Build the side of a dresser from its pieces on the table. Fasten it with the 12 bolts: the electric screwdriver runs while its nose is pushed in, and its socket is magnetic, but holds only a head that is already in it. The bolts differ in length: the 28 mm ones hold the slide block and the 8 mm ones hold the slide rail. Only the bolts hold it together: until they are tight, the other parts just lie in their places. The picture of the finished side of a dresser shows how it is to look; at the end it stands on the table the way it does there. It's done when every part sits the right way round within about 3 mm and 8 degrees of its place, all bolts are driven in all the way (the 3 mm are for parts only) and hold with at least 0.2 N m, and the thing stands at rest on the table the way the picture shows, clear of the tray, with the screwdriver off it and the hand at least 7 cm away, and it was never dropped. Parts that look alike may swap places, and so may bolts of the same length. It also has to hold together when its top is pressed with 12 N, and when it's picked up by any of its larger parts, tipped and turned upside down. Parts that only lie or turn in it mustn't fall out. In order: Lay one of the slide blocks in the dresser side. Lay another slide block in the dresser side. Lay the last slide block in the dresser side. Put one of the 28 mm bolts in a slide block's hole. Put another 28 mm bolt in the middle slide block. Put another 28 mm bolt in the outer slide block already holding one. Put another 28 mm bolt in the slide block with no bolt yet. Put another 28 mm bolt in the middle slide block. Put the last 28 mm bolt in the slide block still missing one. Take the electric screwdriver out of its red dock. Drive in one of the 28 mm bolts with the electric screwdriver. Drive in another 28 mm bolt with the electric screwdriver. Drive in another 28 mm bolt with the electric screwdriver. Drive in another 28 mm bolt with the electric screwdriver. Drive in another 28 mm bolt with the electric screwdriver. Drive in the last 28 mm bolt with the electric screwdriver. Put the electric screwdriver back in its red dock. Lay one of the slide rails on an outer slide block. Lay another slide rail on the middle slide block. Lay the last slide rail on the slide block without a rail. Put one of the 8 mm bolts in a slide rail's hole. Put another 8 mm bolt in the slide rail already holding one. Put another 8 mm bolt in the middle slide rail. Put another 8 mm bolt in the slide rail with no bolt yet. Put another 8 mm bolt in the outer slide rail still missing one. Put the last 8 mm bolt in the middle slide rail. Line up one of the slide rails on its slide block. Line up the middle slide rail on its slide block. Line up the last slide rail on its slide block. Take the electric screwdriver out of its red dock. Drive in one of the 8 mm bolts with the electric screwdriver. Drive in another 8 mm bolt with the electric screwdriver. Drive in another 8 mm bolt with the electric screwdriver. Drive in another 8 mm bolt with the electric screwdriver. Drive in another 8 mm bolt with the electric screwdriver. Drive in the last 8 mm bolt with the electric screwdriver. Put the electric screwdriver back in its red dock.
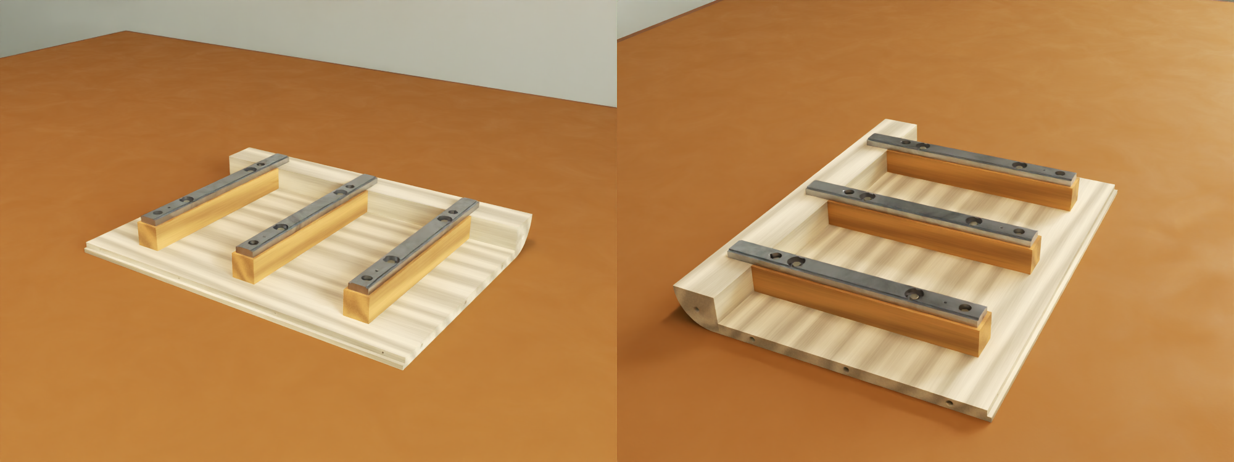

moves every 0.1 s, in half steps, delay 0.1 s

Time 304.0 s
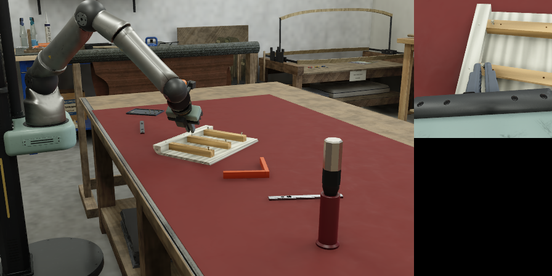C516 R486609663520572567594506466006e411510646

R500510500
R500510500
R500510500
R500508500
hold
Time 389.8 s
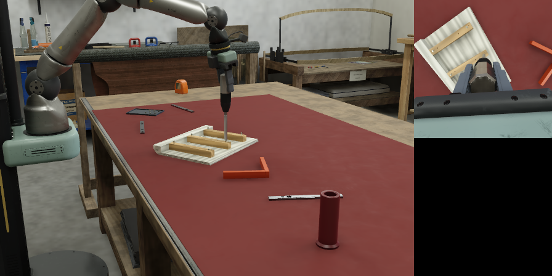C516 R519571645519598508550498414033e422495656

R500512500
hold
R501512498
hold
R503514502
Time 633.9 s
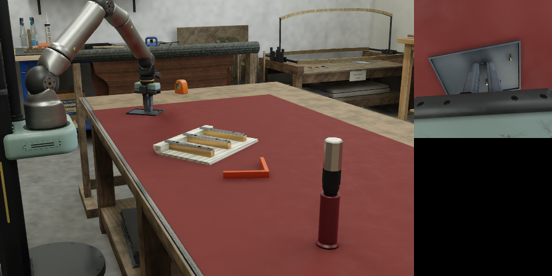C516 R432621793502600501592498460006e400502733

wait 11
R500498500
R501494498
R502486497500498500500
R505480489497498501500
R513474473493496503500
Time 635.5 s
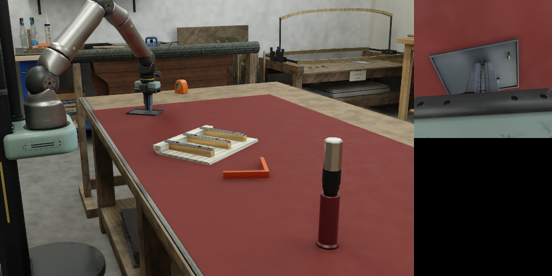C516 R433618792502600500592498461006e400501731

R525472454489492505500
R537472433484488506500
R545474417478486507500
R549478408476484508500
R551480405476484508500
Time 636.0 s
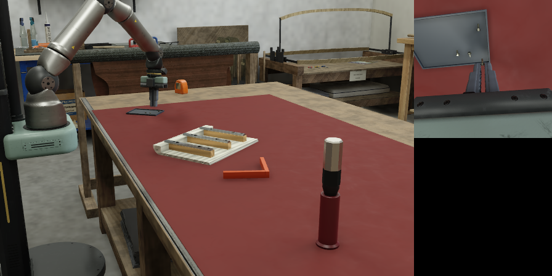C516 R443611773497599484596498472006e403498724

R553484403476484508500
R551486402475482505500
R551488402473482504500
R554488401473484504500
R555490402473484504500
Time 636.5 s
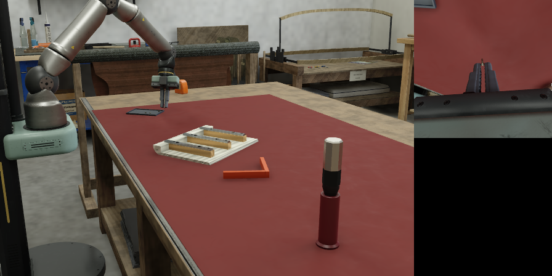C516 R457608746496592461599499488006e408499720

R553490403474482502500
R551492402474482499500
R550492399474484499500
R552492400474484499500
R551492402474482499500
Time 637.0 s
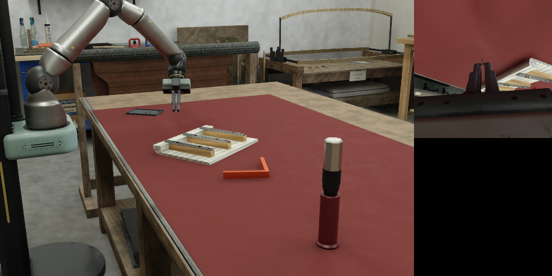C516 R471606718503580440600500504006e412501717

R551494402472482498500
R553494403473482497500
R553496403474482495500
R551498402474482495500
R551500402474482495500
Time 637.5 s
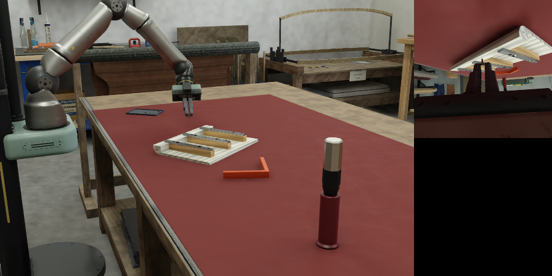C516 R485604690516562423598501521006e417505715

R551500402476484493500
R551500405477484492500
R552502407477482492500
R550504406477482492500e529530493
R549506408478482490500
